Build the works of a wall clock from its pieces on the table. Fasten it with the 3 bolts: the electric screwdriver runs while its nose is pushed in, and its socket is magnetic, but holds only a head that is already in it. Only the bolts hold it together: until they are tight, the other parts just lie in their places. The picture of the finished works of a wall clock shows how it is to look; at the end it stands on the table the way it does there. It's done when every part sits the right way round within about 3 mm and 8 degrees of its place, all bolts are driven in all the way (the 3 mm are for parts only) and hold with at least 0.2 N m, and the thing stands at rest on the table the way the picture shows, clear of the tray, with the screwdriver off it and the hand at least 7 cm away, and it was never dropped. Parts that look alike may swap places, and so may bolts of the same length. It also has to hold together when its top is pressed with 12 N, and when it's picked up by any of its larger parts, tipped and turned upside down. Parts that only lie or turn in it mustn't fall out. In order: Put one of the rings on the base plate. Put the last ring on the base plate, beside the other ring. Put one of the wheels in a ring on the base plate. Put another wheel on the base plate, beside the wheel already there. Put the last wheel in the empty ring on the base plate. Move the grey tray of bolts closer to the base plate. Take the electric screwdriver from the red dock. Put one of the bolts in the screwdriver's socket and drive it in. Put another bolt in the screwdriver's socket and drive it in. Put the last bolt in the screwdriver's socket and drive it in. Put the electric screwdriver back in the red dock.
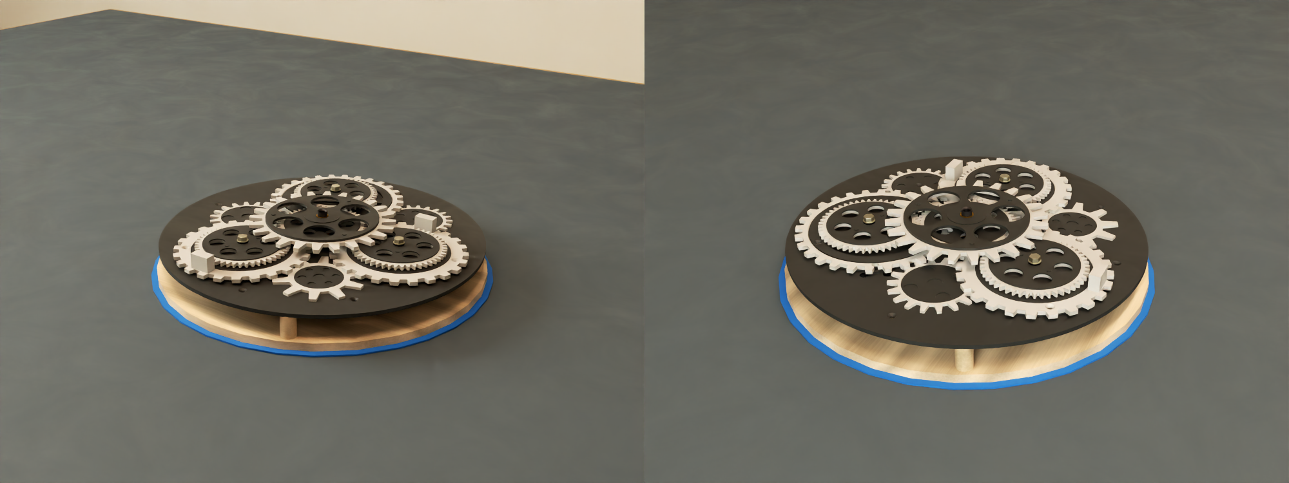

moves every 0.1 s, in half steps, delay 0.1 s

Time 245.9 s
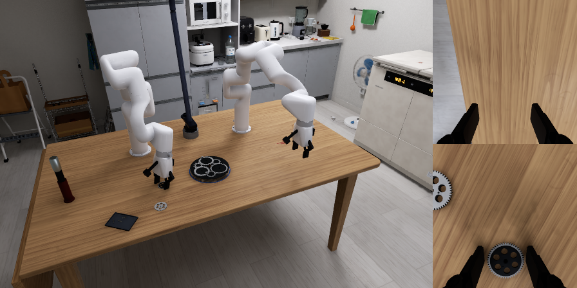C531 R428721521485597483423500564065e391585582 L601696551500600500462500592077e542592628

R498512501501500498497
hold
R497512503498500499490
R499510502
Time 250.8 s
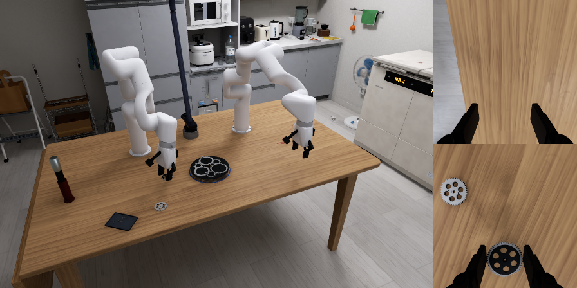C531 R435708524484598484432501574057e389583593 L601696551500600500462500592077e542592628

R590488542502544501500
R595486541500546500500
R595486540500546500500
R591486539500544500500
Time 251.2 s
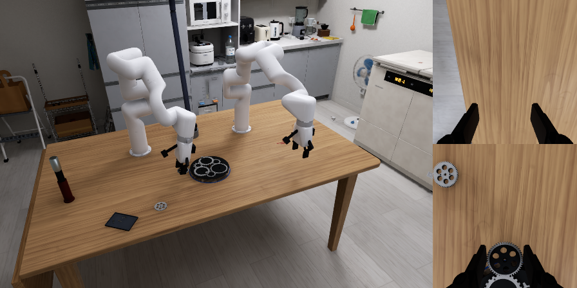C531 R454705533480598491460501592057e394584589 L601696551500600500462500592077e542592628

R583492538502540501500
R571502535500534500500
R551516526500524500500
R533524517501516498500
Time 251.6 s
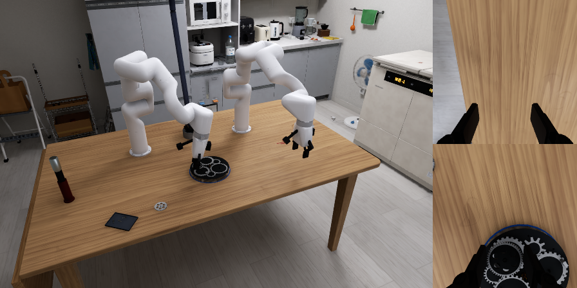C531 R471704540478597497487501599057e402587583 L601696551500600500462500592077e542592628

R514526508
R503522503
R498512499500500500500
R498504499
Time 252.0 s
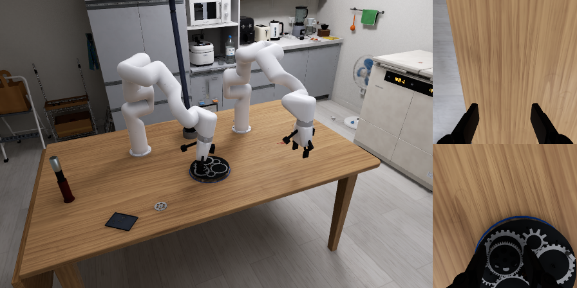C531 R474709542478598498492500600057e406589580 L601696551500600500462500592077e542592628

hold
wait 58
R500504500
R500508500
R499510502
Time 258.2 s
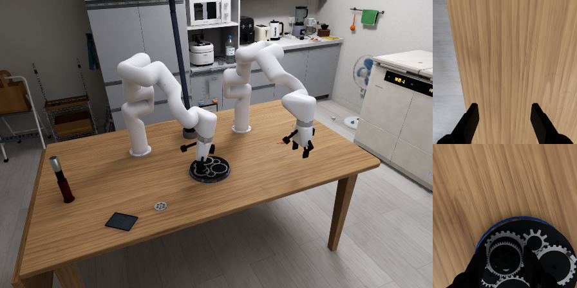C531 R474710542478598498492500600057e407590580 L601696551500600500462500592077e542592628

R501508502
R501506502498498499500
hold
R500500500500500500500
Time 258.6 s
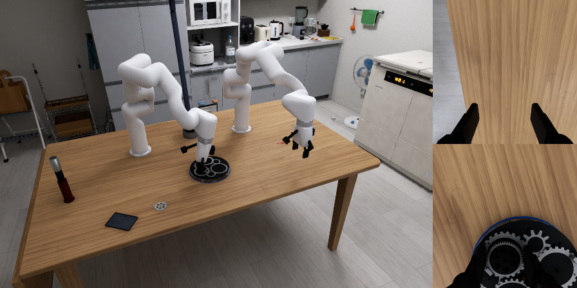C531 R474711542478598498492500600057e407590579 L601696551500600500462500592077e542592628

hold
hold
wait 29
R500502500
R500504500
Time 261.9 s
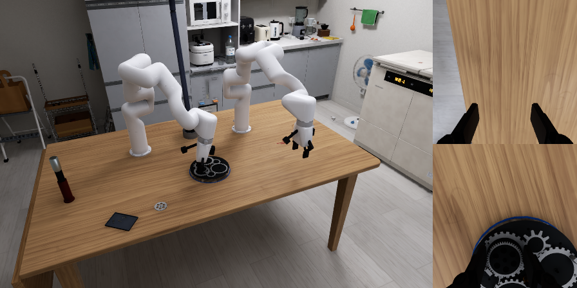C531 R474712542478598498491501600057e407590579 L601696551500600500462500592077e542592628

R498506499499500502500
R501506498
R500506500
R500506500
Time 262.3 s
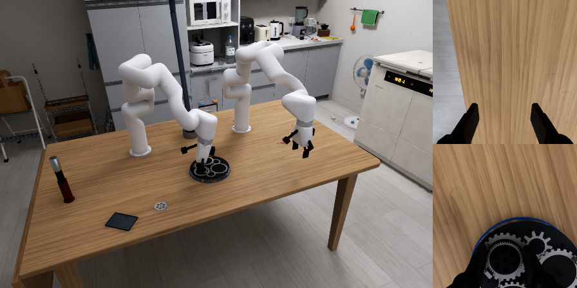C531 R474713542477597497491501600057e408591579 L601696551500600500462500592077e542592628

R500506500
R500506500
R500504500
R500506500
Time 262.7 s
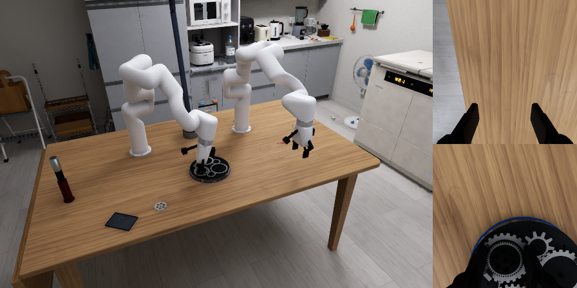C531 R474714542477597497491501600057e409591578 L601696551500600500462500592077e542592628

hold
hold
R500504500
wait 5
Re511498520
hold
R500504500500500500514
R500504500500500500508
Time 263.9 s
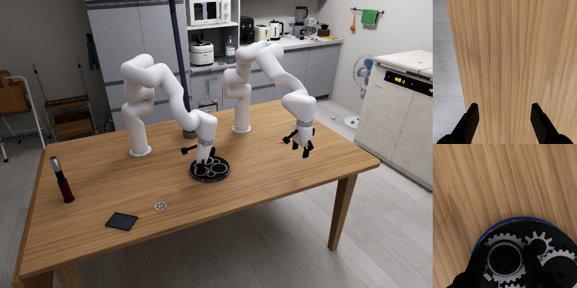C531 R474714542478597498491500600057e410591581 L601696551500600500462500592077e542592628

hold
hold
hold
hold
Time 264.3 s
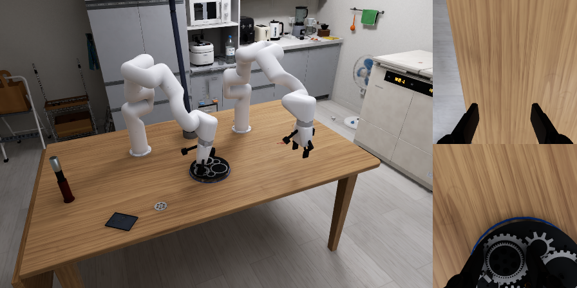C531 R474714542477597498491500600065e410591580 L601696551500600500462500592077e542592628

R500494500
R500484500
R500472500
R500466500
R500468500
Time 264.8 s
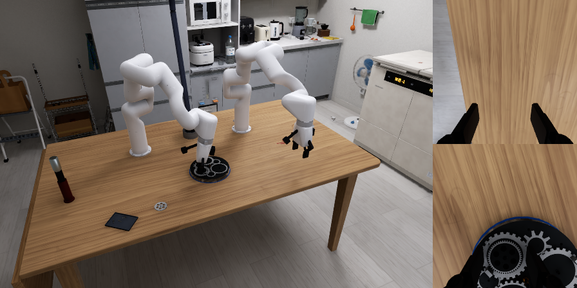C531 R474711542478597498491501600065e409590582 L601696551500600500462500592077e542592628

R500476500
R498486499
R499492498
hold
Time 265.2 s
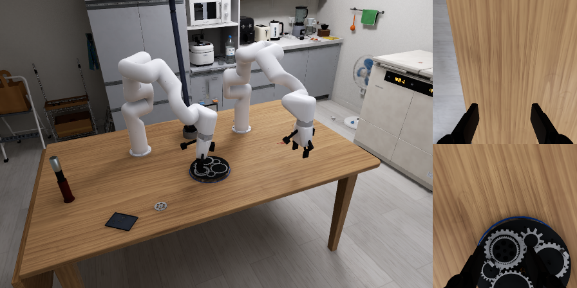C531 R474706542478597498491500600065e406588584 L601696551500600500462500592077e542592628

R500500500
hold
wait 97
R499500498500496500500
R496500493502486499500
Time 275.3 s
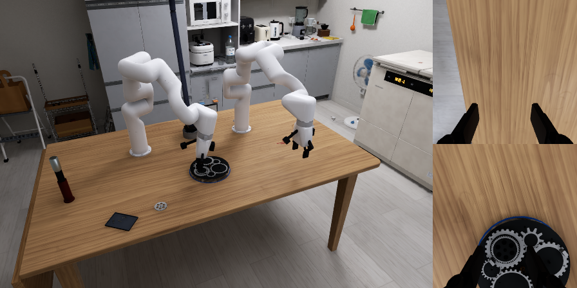C531 R474706542478597498491500600065e406588584 L601696551500600500462500592077e542592628

R491500487505474497500
R485502479509458496500
R480504472514444495500
R476502465514434493500
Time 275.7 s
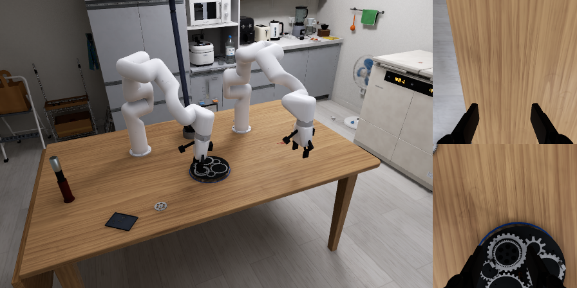C531 R471706539480598498467496594065e405588584 L601696551500600500462500592077e542592628

R475502462515428491500
R475504462516426494500
R473504460514426493500
R473502460512424493500
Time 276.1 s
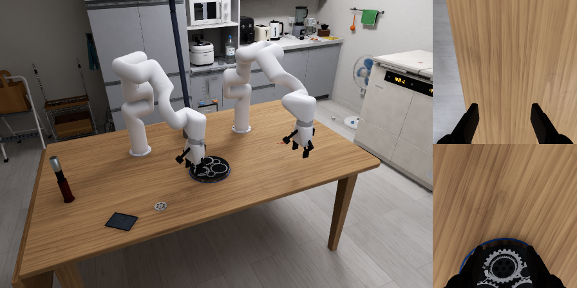C531 R466707531486599500424489565065e402587582 L601696551500600500462500592077e542592628

R472502464512426493500
R476502467512432493500
R478502467510438492500
R479502470508444492500
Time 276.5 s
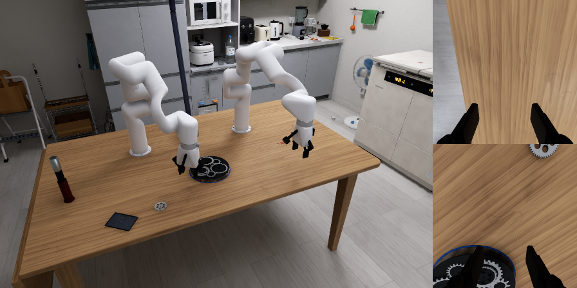C531 R460707524491600503402490517065e399587580 L601696551500600500462500592077e542592628

R480502472506444491500
R475504469506438491500
R474504464506430491500
R473504462505426489500
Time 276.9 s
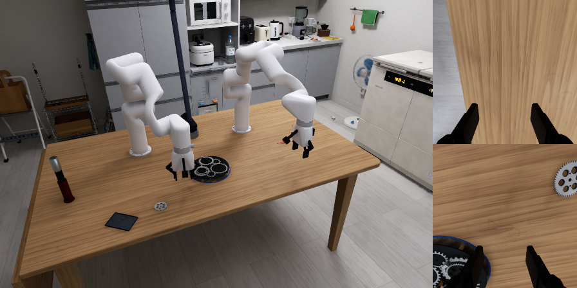C531 R456708517495600505404497473065e397588578 L601696551500600500462500592077e542592628

R473504462505428489500
R474506466505432489500
R479504470503438490500
R480500472501444490500
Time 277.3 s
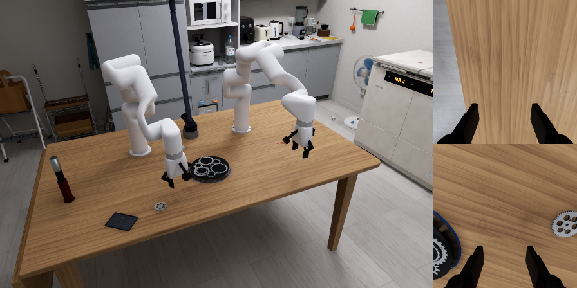C531 R450708510500600507430505429065e395589574 L601696551500600500462500592077e542592628

R479502472501444490500
R478504467501436488500
R478502465501430488500
R473502460499428487500
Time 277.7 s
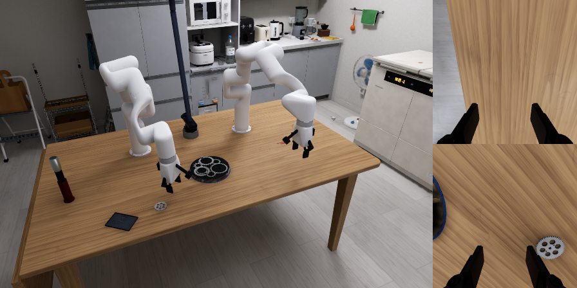C531 R446709503505599509468510406065e393590570 L601696551500600500462500592077e542592628

R473502460498426485500
R472502464498428485500e472512472
R476502467497434487500
R479502472497444489500
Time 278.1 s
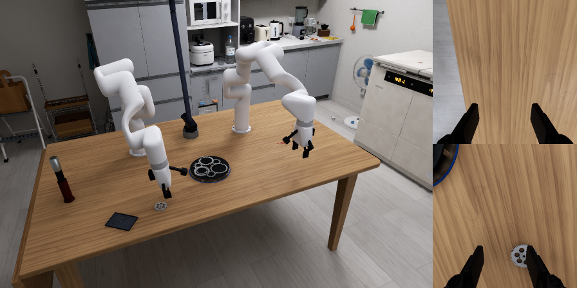C531 R440709495510599511521509403065e388592565 L601696551500600500462500592077e542592628

R484502475497450489500
R484504475499456489500
R485510477499458489500
R485520477498460491500
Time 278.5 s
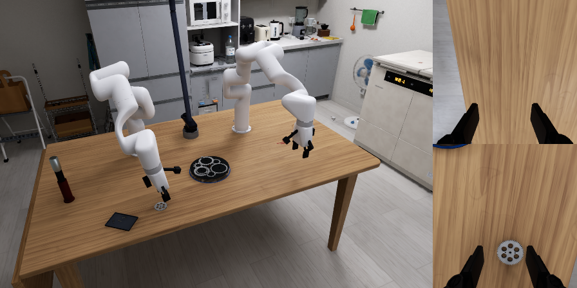C531 R437710490513598513552505415065e384594561 L601696551500600500462500592077e542592628

R490528483498468493500
R496532493499482496500
R495526495
R498514499
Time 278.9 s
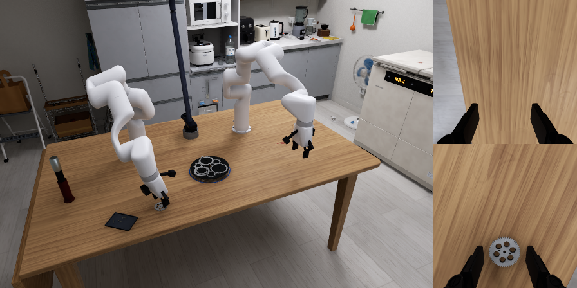C531 R434716486515598515570500429065e381598555 L601696551500600500462500592077e542592628

R499506502500500500500
hold
hold
hold
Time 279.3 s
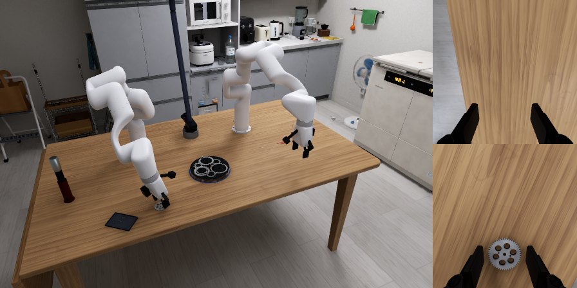C531 R434717487515598515571500429065e381599554 L601696551500600500462500592077e542592628

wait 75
R500504500
R500508500
R500510500499500502500
R500510500
R501508502
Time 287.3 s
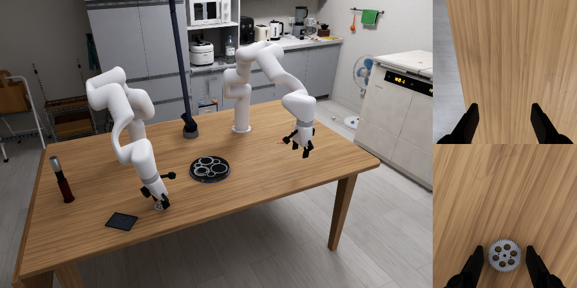C531 R434718486514598515570500429065e381600554 L601696551500600500462500592077e542592628

R499508502
R500508500
R500510500
R498508499
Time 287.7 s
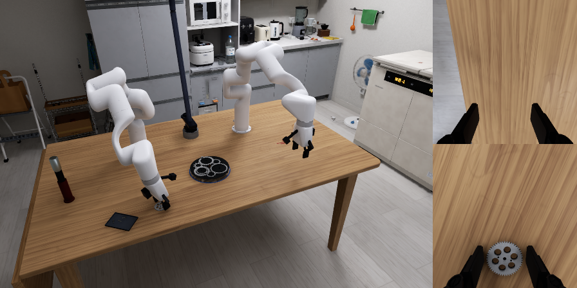C531 R434720487514598515571501429065e381600553 L601696551500600500462500592077e542592628

R500506500
R500508500
hold
hold
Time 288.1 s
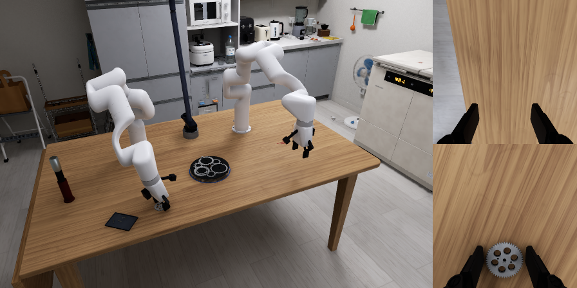C531 R434721487514598515571500429065e382601552 L601696551500600500462500592077e542592628

R499508502
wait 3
R499508502501500498490
R499508502501500498490
R499508502501500498490
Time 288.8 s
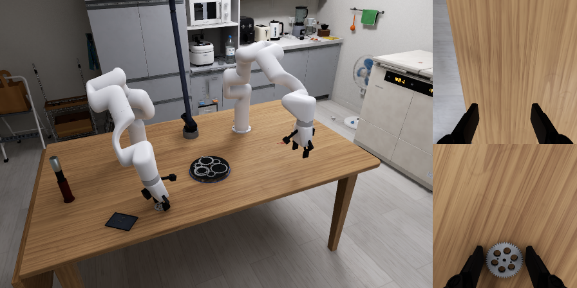C531 R434721487514598515571500429065e382601552 L601696551500600500462500592077e542592628

hold
R498508501502500501492
hold
hold
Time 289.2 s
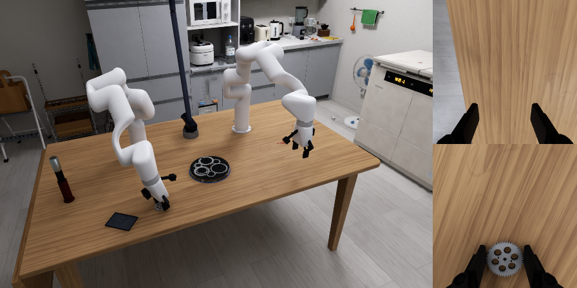C531 R434720486514598515571500429057e381600553 L601696551500600500462500592077e542592628

R499508502500500500494
hold
hold
hold
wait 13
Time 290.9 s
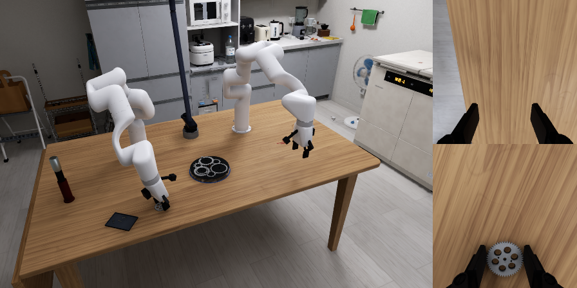C531 R434720486514598514571500429057e382600553 L601696551500600500462500592077e542592628

hold
hold
hold
hold
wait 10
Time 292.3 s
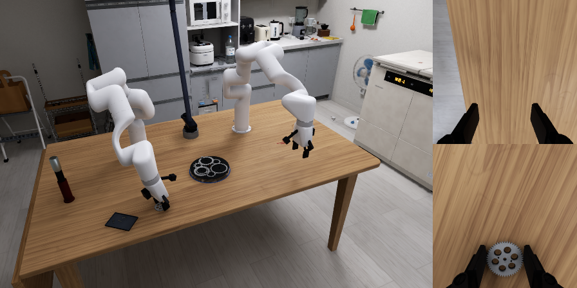C531 R434720486514598514571500429057e382600553 L601696551500600500462500592077e542592628

hold
hold
hold
hold
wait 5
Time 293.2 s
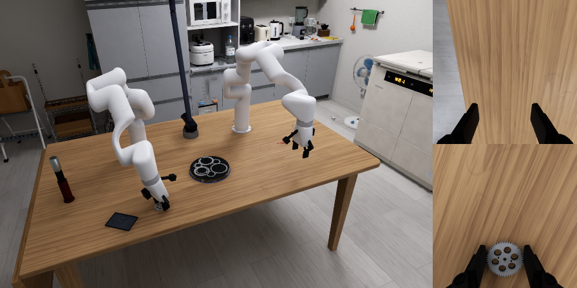C531 R434720486514598514571500429057e382600553 L601696551500600500462500592077e542592628

hold
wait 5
R499508504502500499500
hold
hold
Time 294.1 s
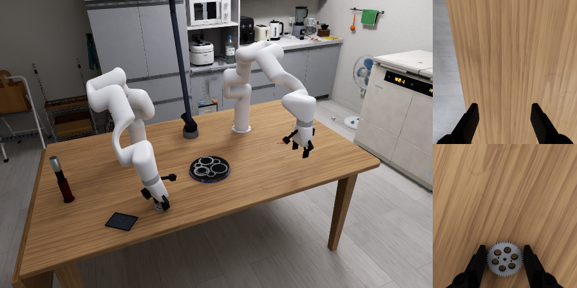C531 R434720486514598514571500429057e381600553 L601696551500600500462500592077e542592628

hold
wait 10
R500498506 L494498498499500502489
R500482506 L481492495496502507500
R505460505502506501500 L463482492492502516500
